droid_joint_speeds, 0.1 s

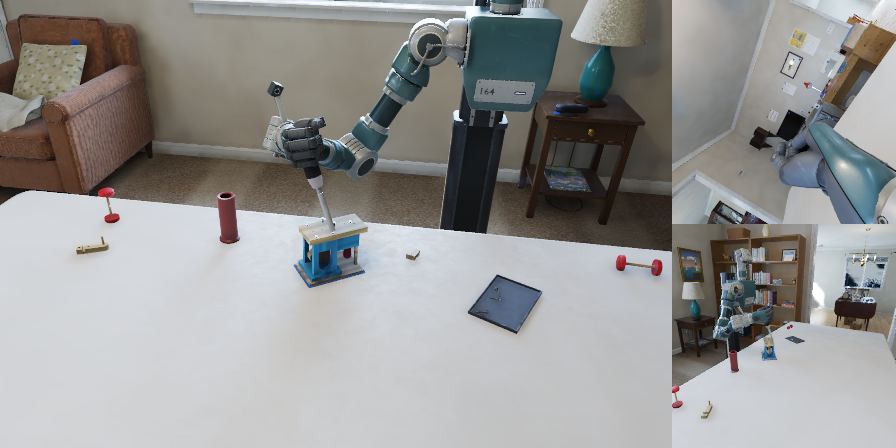R joints 3 28 34 104 112 -53 34, 507 -335 316, 34 89 29, 92 -37 7, 0, tips 35 65 102, 20 41 65, 5 39 66, -10 34 66, -22 30 63. Torso joints 649. Base. Camera 1397 -197 662, -85 -12 -51, -15 99 1

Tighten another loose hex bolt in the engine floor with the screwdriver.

[0.02, 0.04, 0.00, 0.01, -0.01, 0.02, 0.05, 1.00, 0.000, 0.000, 0.000, 0.000, 0.000, 0.000, 0.000, 0.000, 0.000, 0.000, 0.000, 0.000, 0.000, 0.000, 0.000, 0.000, 0.000, 0.000, 0.00]
